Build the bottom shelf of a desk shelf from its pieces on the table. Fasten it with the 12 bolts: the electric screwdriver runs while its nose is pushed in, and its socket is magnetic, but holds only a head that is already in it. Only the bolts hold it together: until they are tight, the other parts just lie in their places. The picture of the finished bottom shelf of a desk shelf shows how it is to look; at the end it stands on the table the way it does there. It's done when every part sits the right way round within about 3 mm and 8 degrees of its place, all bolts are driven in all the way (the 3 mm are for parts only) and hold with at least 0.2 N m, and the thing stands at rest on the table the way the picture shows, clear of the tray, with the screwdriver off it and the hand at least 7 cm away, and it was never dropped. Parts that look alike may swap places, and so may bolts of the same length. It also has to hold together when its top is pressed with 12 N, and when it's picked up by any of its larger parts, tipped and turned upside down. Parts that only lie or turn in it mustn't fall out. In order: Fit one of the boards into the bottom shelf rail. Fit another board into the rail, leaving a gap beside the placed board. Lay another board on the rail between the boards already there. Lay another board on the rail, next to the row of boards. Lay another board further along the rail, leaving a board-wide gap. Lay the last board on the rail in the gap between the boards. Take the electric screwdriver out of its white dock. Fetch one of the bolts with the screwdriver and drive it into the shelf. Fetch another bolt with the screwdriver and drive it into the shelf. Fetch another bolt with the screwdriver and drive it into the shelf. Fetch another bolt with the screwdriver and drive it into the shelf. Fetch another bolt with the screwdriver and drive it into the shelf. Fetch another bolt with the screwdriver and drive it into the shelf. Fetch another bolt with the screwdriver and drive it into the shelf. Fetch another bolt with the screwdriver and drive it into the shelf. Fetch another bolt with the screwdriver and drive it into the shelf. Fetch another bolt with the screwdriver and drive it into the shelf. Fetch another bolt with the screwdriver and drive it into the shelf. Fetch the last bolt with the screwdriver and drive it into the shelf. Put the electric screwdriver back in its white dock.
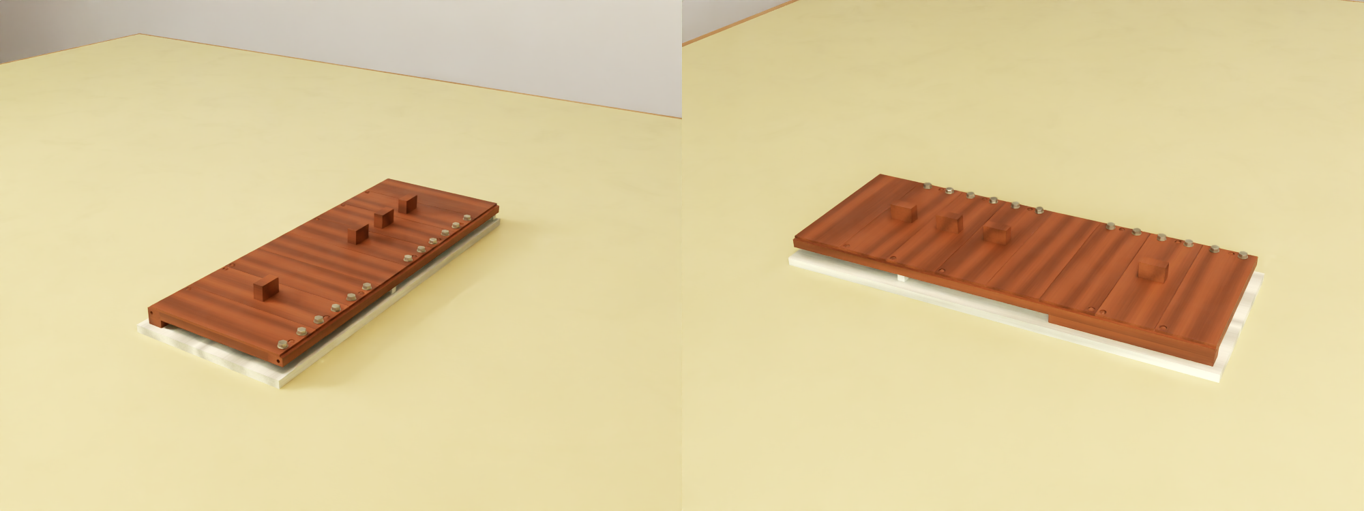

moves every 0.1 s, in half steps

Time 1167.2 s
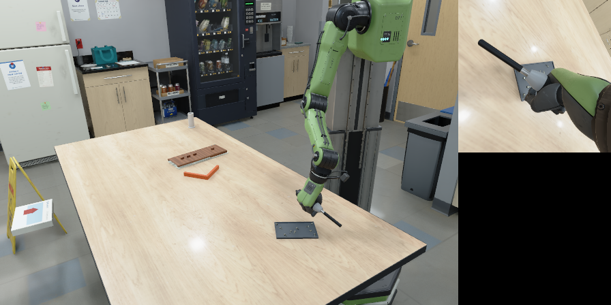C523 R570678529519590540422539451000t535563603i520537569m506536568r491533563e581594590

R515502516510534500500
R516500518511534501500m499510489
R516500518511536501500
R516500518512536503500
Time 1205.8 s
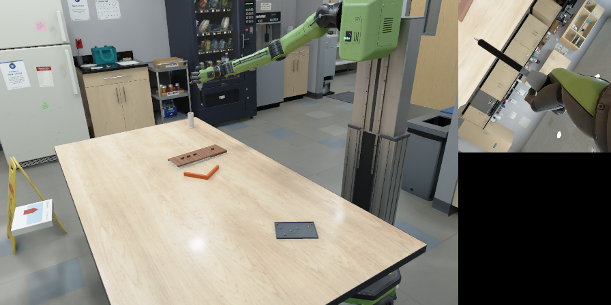C523 R444587722406507532468504405000t535563603i520537568m506536568r491533562e563554712

R493492452500496500500 B500500458
R489492447500496500500 B500500466
R490490445500496500500 B500500475
R490492442500494500500m500510490 B500500483
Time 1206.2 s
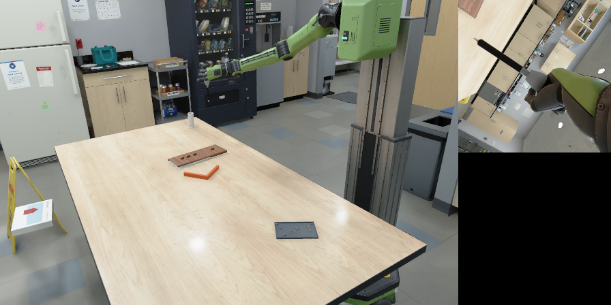C523 R452586733408506539461504408000t535563603i520537568m505536568r490533562e573556719

R492492441 B500500491
R491494443498496501500
R492494451498496501500
R496494465498496501500
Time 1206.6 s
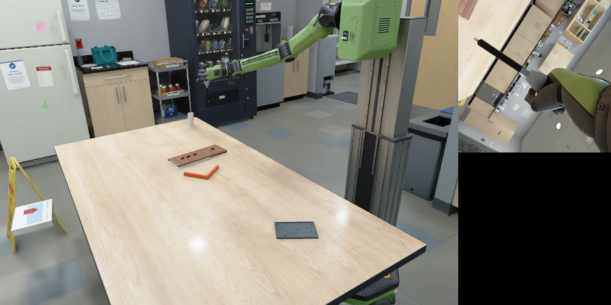C523 R452585724408505538462503408000t535563603i520537568m505536568r490533562e574558719

R498494478
hold
R503498498r500511491
hold
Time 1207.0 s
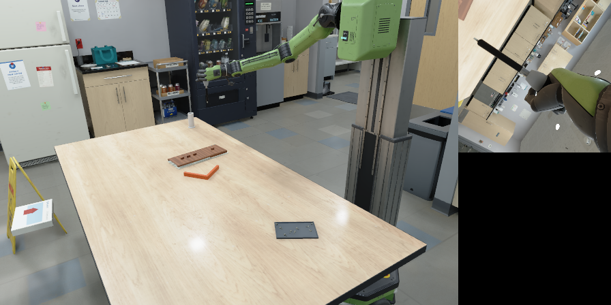C523 R451585722407504537463502407000t535563603i520537568m505536568r490533562e574559719

hold
Rm501510490
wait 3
R502498499
R502506499
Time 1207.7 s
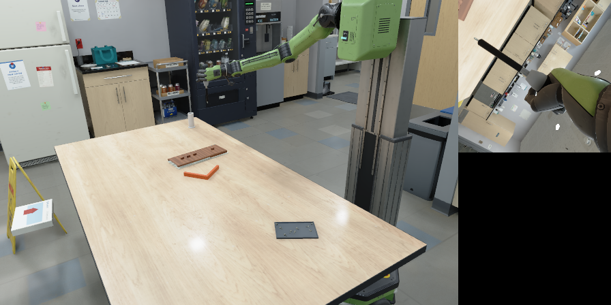C523 R451585722407504537463502407000t535563603i520537568m506536568r491533562e574559719

R502518499m500510489r498511492
R502534499e500536500
R500544500e500548500
R500558500m499510490e501562504
